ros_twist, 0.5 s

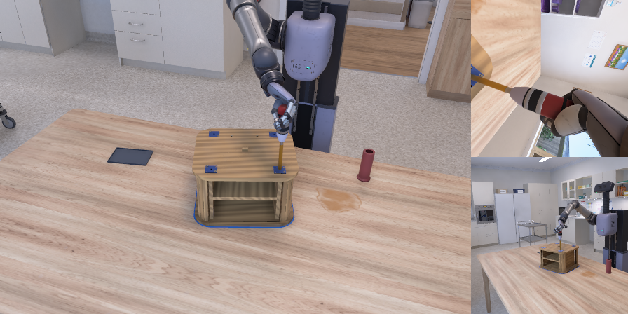R 669 41 349, 76 -9 -64, 16 98 6, 0, tips 11 41 101, 17 40 102, 2 39 102, -10 40 102. Base. Camera 1632 247 912, -79 -26 -56, -32 95 1

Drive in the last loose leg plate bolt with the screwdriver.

twist: {linear: {x: -0.001, y: 0.000, z: -0.008}, angular: {x: 0.00, y: 0.00, z: 0.00}}
gripper: {position: 0.000}
thumb: {thumb_x: 0.000, thumb_y: 0.000, thumb_z: 0.000}
index: {index_x: 0.000, index_y: 0.000, index_z: 0.000}
middle: {middle_x: 0.000, middle_y: 0.000, middle_z: 0.000}
ring: {ring_x: 0.000, ring_y: 0.000, ring_z: 0.000}
cmd_vel: {linear: {x: 0.000, y: 0.000}, angular: {z: 0.000}}
